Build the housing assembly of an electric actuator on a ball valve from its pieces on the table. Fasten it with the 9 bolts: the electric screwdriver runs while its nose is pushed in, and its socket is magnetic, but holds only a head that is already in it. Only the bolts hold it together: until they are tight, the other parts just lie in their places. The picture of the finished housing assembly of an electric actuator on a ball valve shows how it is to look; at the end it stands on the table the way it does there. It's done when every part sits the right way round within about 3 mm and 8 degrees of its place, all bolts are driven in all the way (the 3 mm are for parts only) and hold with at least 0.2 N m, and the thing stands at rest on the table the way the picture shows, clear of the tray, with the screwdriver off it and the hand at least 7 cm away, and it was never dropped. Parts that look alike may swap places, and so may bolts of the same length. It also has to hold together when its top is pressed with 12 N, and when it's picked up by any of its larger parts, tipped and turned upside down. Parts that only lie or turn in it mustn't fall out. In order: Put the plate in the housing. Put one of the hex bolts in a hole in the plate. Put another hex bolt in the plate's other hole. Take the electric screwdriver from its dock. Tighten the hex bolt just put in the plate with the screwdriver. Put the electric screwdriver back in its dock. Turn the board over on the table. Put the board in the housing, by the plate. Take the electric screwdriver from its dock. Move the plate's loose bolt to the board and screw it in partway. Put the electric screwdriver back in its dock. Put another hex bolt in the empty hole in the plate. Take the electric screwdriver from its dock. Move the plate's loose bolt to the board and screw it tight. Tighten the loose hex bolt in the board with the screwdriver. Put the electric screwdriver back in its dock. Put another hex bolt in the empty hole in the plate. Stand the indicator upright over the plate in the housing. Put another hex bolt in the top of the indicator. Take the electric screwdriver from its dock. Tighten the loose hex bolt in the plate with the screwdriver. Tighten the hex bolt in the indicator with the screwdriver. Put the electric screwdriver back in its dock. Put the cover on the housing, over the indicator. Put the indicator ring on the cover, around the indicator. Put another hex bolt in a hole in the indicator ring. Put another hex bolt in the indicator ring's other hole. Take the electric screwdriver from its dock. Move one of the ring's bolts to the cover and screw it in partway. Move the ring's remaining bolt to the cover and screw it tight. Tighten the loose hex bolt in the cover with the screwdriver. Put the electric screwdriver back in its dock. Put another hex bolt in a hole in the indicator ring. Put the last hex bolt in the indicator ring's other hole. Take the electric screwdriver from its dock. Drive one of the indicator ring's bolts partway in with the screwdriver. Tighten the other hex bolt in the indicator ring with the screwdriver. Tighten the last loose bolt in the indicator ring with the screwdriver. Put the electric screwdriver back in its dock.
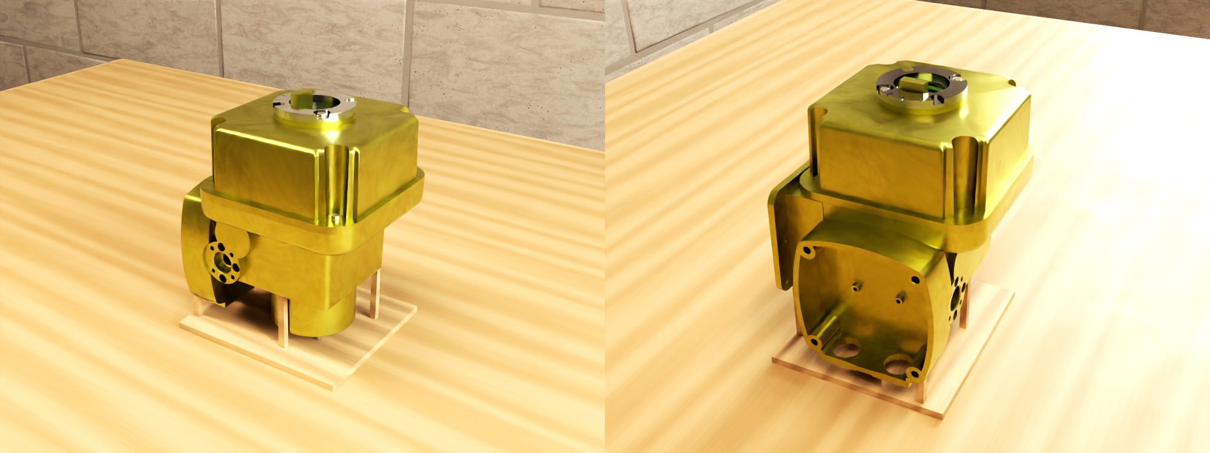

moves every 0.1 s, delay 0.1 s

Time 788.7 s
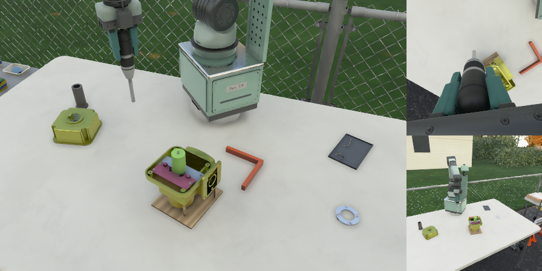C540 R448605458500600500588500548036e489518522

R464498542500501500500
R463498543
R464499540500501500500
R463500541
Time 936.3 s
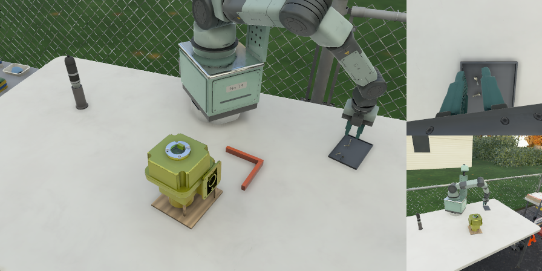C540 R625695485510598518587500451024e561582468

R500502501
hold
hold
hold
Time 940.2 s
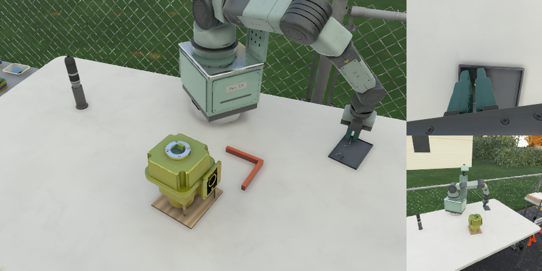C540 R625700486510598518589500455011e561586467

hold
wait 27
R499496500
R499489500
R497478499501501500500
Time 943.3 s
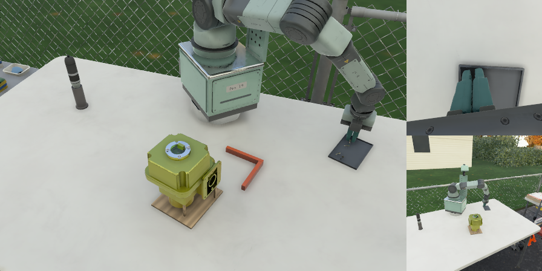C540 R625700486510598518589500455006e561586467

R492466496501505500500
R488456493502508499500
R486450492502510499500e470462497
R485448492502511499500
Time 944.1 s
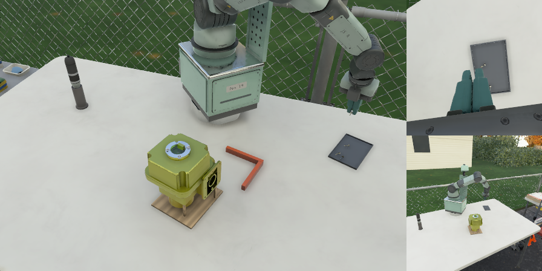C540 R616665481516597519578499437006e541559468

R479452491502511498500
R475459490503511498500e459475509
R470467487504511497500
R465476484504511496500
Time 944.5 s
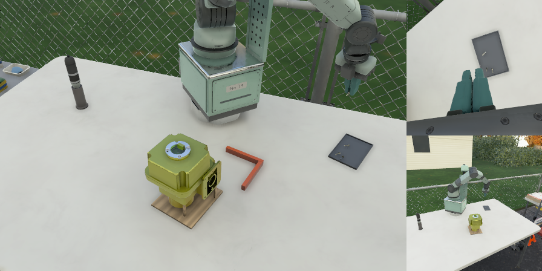C540 R608645477522596519566499425006e525545473

R460486484504511495500
R456492483504511494500
R453496480504510494500e444500503
R450499477504511494500
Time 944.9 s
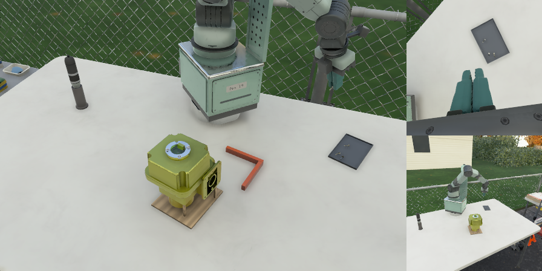C540 R591637470532593520553500415006e505540476

R450499477504511493500
R450499477504511493500
R451500478504510493500e444514511
R450501478503511493500
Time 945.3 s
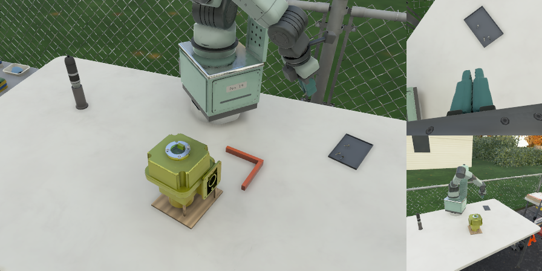C540 R570636461545588519539500408006e481542479

R450500477503511492500e445519517
R450499477503511491500
R450499476503511490500e448527521
R451500476502511489500
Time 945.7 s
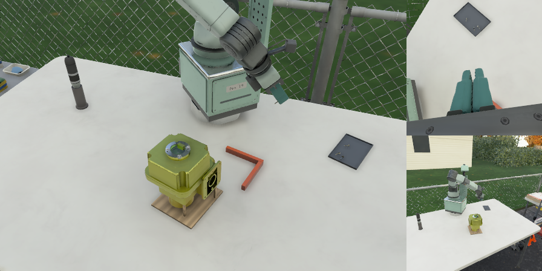C540 R549636452557581515524500403006e458550486

R451500476502511488500e453534524
R451499477502511488500
R452497476501511487500e461538526
R451496474500511486500
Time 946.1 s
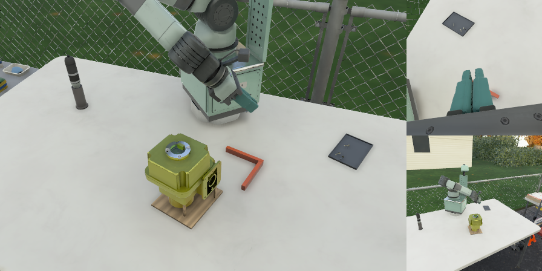C540 R529636442572569506509500400006e439563496

R452496474500511485500
R450497474500511485500e475540522
R450498475499511486500
R450498475498511486500e483540517
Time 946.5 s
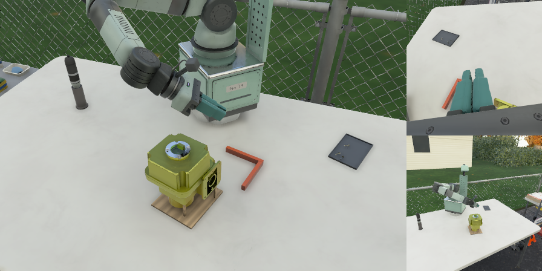C540 R508634432585553494493500400006e426580506

R450497475498511486500
R453500477497511486500
R459504479497511487500e493539510
R469511484497509488500
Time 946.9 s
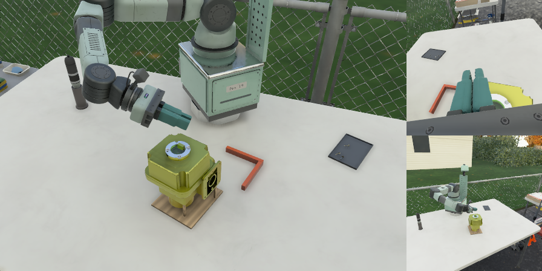C540 R487633422591534478477500403006e421595513

R480518489497507490500
R490521494498505493500
R497517498499503496500
R499512500
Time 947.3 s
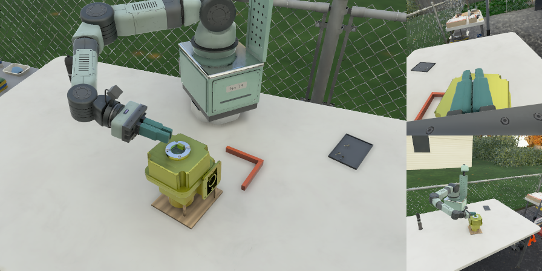C540 R478640417593520468467500406006e419610515

R500506500
hold
hold
hold
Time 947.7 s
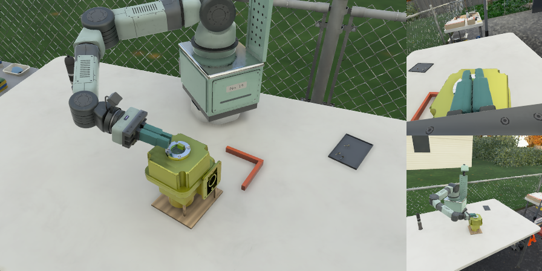C540 R478643417592519467466501406006e419613515

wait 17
R500501500
R499502500
R499504500
R499505500
R500504500
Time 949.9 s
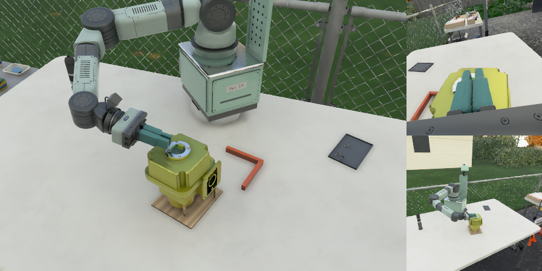C540 R477644417592519467466501406006e419613515

R500502500
R500501500
hold
hold
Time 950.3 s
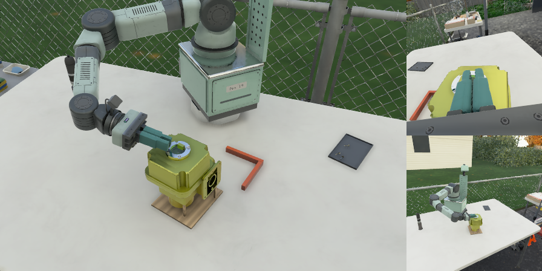C540 R477645417592519467466501406006e419614515

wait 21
R500501501
R499501501
R499501500
R499501500
R500501500
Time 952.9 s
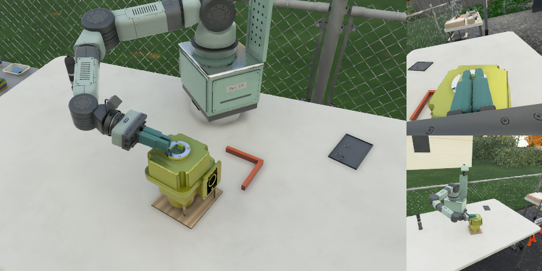C540 R477645417592519467466501406006e419614515

R500501500
R501501500
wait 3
R501501500
R501501499
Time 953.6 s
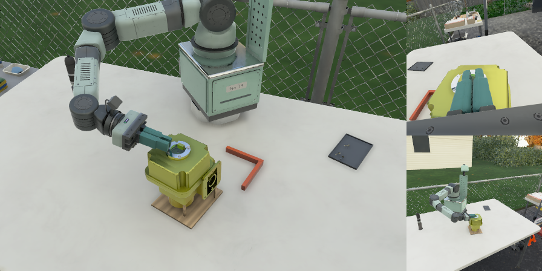C540 R477645417592518467466501406006e419614515

hold
R500501500499500499500
R499501501499500498500
R499500501499500497500
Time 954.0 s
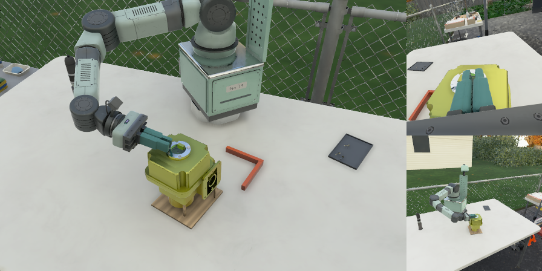C540 R477646417593518466466500406006e420615515

R499500500
hold
hold
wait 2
Re504446482
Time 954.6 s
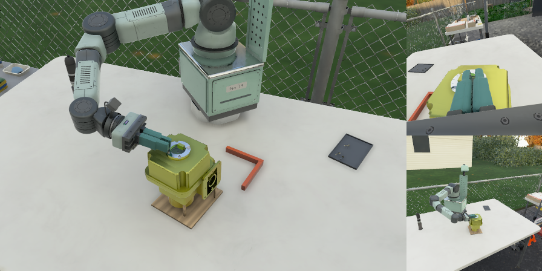C540 R477646417593515466466500406006e420616515

hold
hold
hold
hold
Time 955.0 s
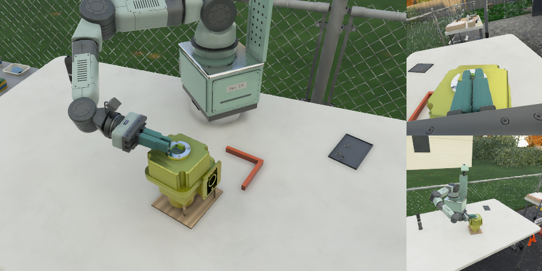C540 R477646417593515466466500406006e421603511

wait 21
R500499500
R501499499
R501499499500500500514
R500500499500500500504
hold
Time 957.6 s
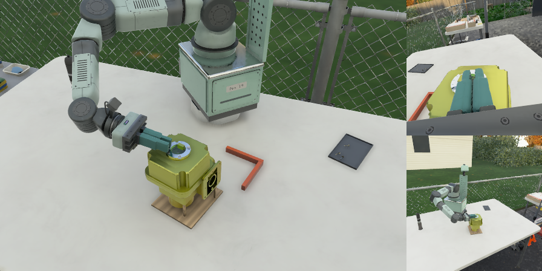C540 R477646417593515466466500406006e421603510

R500500500
hold
hold
hold
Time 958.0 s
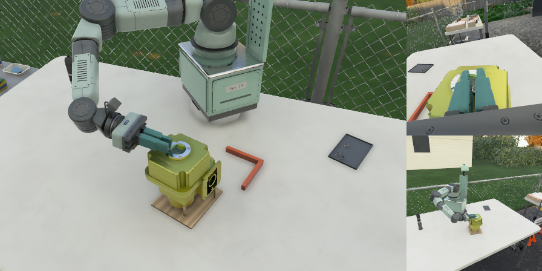C540 R477646416593515466466500406010e421603510

hold
hold
hold
hold
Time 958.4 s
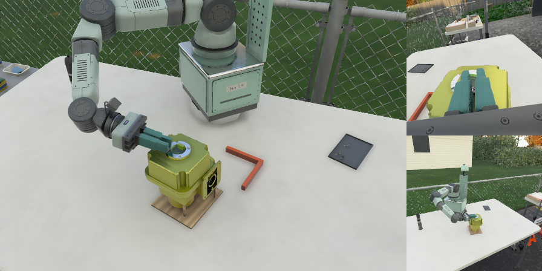C540 R477646416593515466466500406010e421603510

hold
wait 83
R500499500
R500495500
R501488501
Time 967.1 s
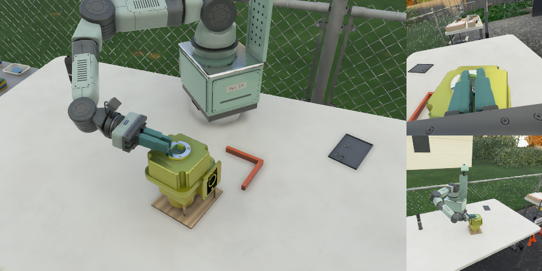C540 R477645416593515466466501406010e421603510

R503478502
R509471504500500501504
R522474508501499503500
R536482513501499504503
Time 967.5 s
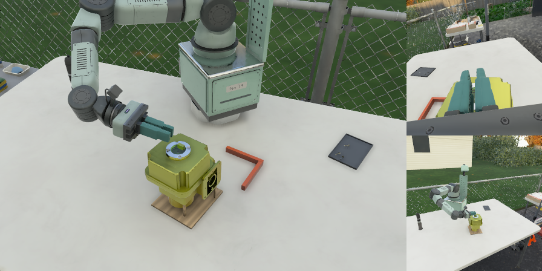C540 R480636418593516466466500406010e421597512

R546493518502499504500e501481506
R551500521502499505500
R552501521501498505500
R550501520501498505500
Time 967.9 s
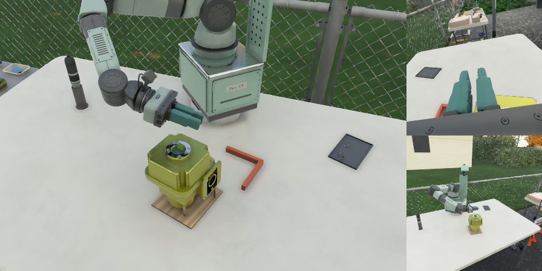C540 R500634425592524469468500405013e422587514

R550500520502499505500
R550501520502499505503e506489490
R551501521501498505500
R550502521501498505500
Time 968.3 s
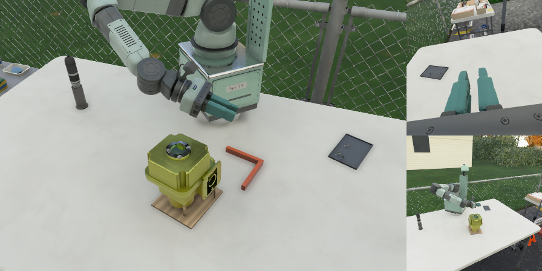C540 R521634433591531471469500405016e424582511

R552501521502499506500
R553502521502499506500
R551502520502499507500
R551503519503498508503
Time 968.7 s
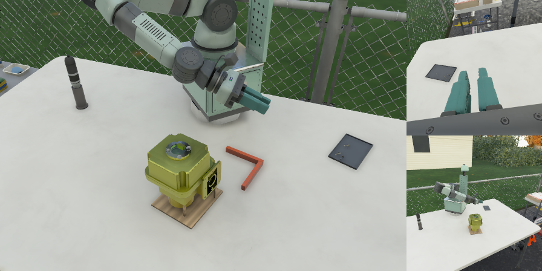C540 R543635442588539474471500404016e429577501

R551502518503499510500
R552502519503499511504
R551502520503499511500
R549502520503499511500
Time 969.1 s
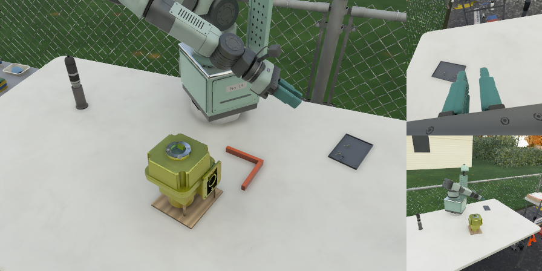C540 R564636450582553477473501404020e445567485

R550501522503498512500
R550501523502498512500
R551503522502499512505e582459494
R550505521503499512503
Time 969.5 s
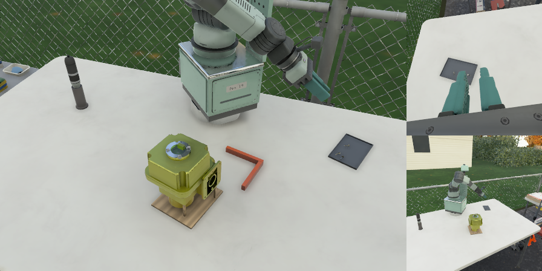C540 R585637458572566481475500403025e472551475

R547510520503499512500
R540512518503499511500
R523507511502499507500e544487512
R508501503
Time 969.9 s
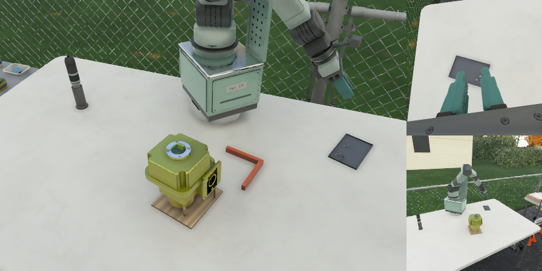C540 R603641466561578486477500403023e507538478

R503503501500500501500e502504496
R512513505501499506500e524503499
R521524510502499511500e549501506
R524533511503499514500e554512499
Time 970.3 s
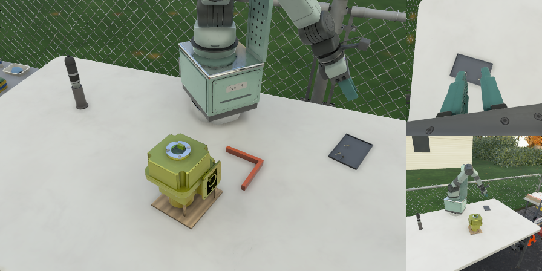C540 R607644467556582487477500403023e514538479

R521541510503499516500
R517549509504499517500
R515552508504498517500
R513554507503498517500
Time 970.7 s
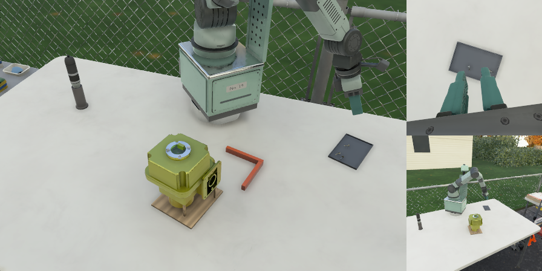C540 R616662471536593492479500402023e534548473

R512554506503499517500
R511551506503499517500
R509546506502499515500
R508538506502499512500
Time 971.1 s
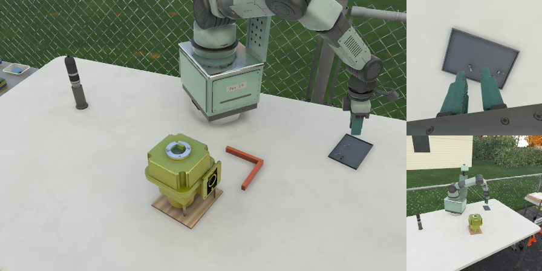C540 R621684474512599498481500402023e550570466

R508532505501499510500
R505522502501500506500
R502515502
R500508500
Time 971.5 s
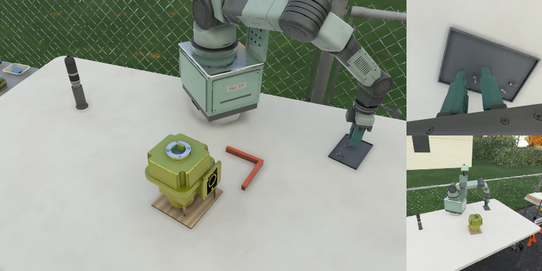C540 R623696475500600500482500402023e561584467

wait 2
R500500500
hold
R500500500500500501500
hold
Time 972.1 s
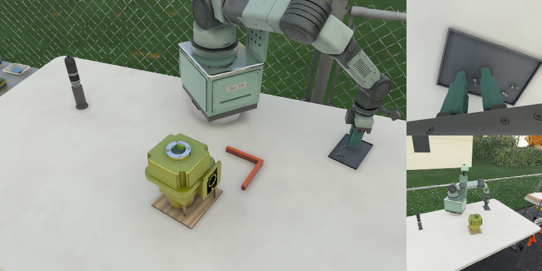C540 R623697476500600500482500402023e561586467

hold
hold
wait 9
R500500500500500500503
R500501500
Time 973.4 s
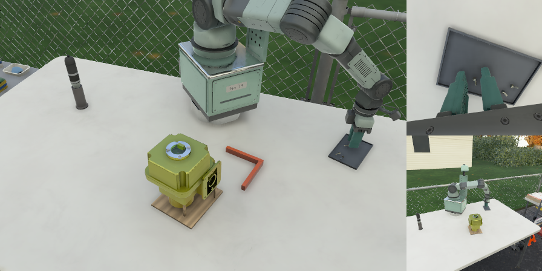C540 R623697476499600500482500402023e561586467

R500502500500501500489
R501503500
R501504500500502500487
R501504500500503500500
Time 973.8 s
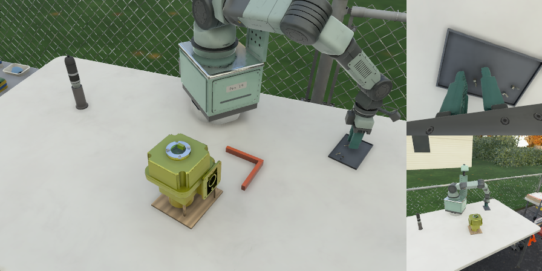C540 R623698476499600500481500402017e562586467

R500504500
R500503500
R500503501
R500503501
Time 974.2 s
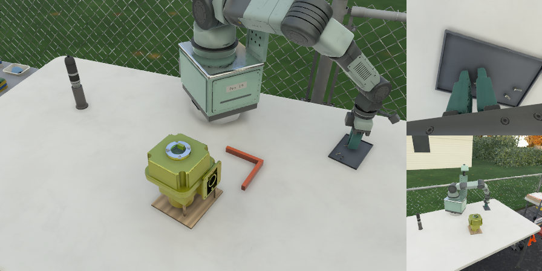C540 R623700476499600500478500402013e562588467

R500503500
R500503500
R500503500
hold
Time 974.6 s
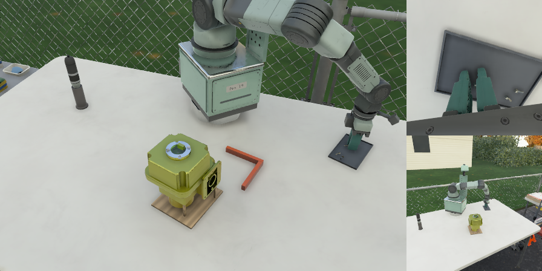C540 R623701476499600500479500402013e563588467

R500500500
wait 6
R500500500500500500487
hold
hold
hold
hold
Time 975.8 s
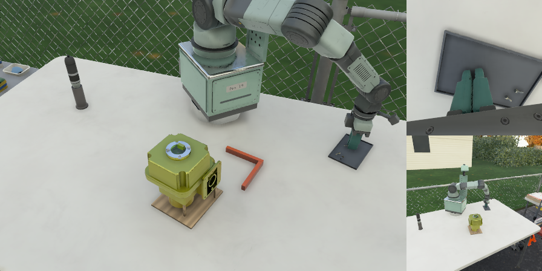C540 R623701476499600500479500402006e563588467

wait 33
R500497500
R500490500
R500479500500502500500
R500466500500506499500
R500456501500510499500
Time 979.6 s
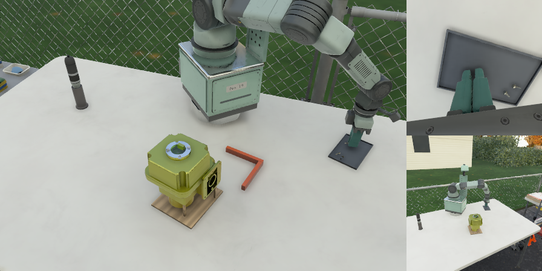C540 R623697476499600500478500403006e561585467

R500448500499512499500
R499447499499513499500
R496448497500514499500
R490456495500514499500
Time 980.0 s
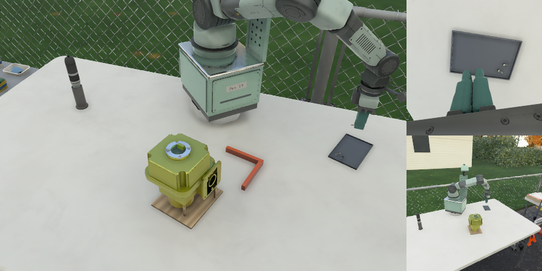C540 R623676476502600499462499407006e556570469

R483465492499512498500
R474472488498512497500
R464480486498511497500
R457485483498510497500
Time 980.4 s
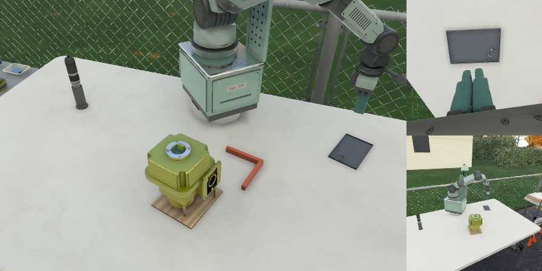C540 R616661473504600497446500416006e546557471

R454489481498509497500
R452493479497508497500
R449495478496507496500
R451496478496505495500
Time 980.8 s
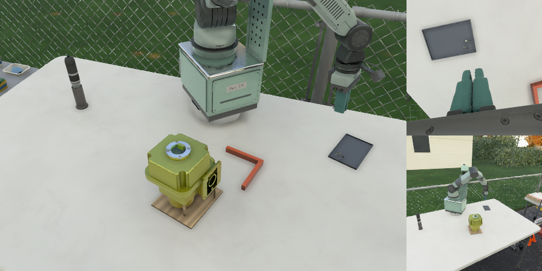C540 R597656465509599492434500424006e529545474

R450496477495504494500e465478517
R450496476494503494500
R450495477493501494500
R449494476492500493500
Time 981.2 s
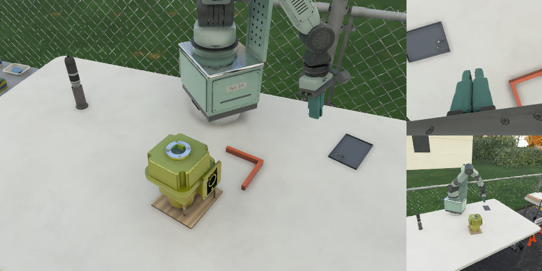C540 R577654456516597484430500429006e514536480

R451493477492499492500
R454493478492498492500
R465495483494497493500e498488519
R474497488495497494500e514490516
